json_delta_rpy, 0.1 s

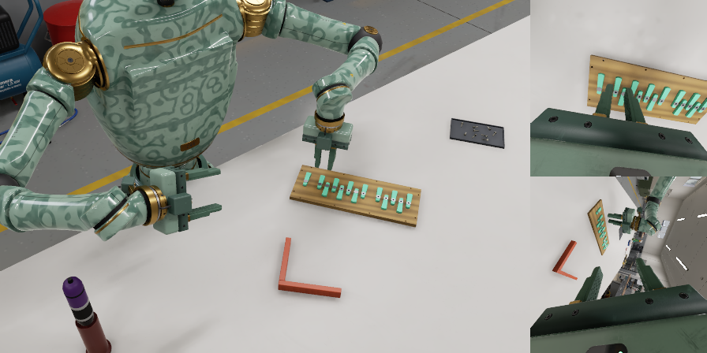R 527 -153 1003, 0 95 -31, -39 28 88, 60. L 458 211 828, 1 -1 -100, 83 56 0, 21. Base. Camera 1151 -513 1704, -58 45 -68, 61 79 1

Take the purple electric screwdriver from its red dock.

{"right": {"position": {"x": 11.7, "y": -16.3, "z": 4.1}, "rotation": {"roll": -4.5, "pitch": -0.1, "yaw": -0.3}}, "left": {"position": {"x": 0.4, "y": -0.7, "z": 3.9}}}
